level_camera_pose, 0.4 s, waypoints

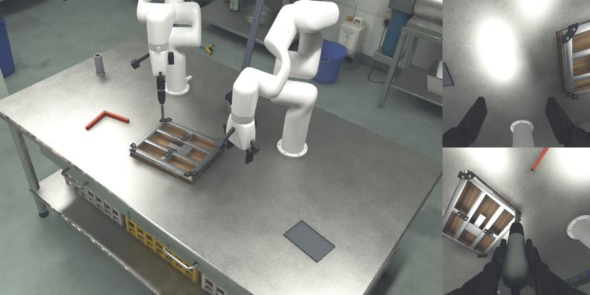R -206 988 1521, 0 100 0, -15 0 99, 31. L 100 1039 1168, 0 100 0, -65 0 76, 89. Camera 1989, 2 66 75, 100 -3 0
R449747630500600500485500599031 L525760542500600500435500576089

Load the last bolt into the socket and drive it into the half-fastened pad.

R449750631500600499485501599000
